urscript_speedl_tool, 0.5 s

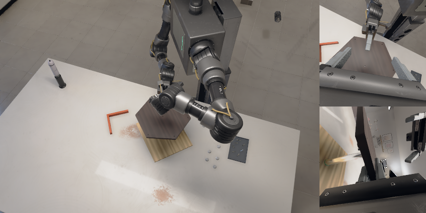R -10 1210 830, -10 -1 -99, 0 -100 1, 13. L 0 1090 772, 7 77 64, 99 0 -11, 110. Base. Camera 1402, -2 83 56, 100 3 0

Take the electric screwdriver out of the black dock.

speedl(in_tool([-0.002, -0.002, 0.000, 0.02, 0.00, 0.00]), a=5) # right
rq_move(139) # right
speedl(in_tool([0.000, 0.000, 0.000, 0.00, 0.00, 0.00]), a=5) # left
rq_move(0) # left
set_base([0.000, 0.000, 0.000])
